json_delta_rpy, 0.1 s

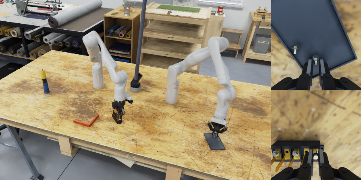R 462 35 63, -1 0 -100, 70 72 0, 8. L 381 688 30, 0 0 -100, -13 -99 0, 11. Camera 1671 512 1078, -81 -25 -53, -31 95 3

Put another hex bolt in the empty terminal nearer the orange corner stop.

{"right": {"grip": 0.08}, "left": {"grip": 0.00}}
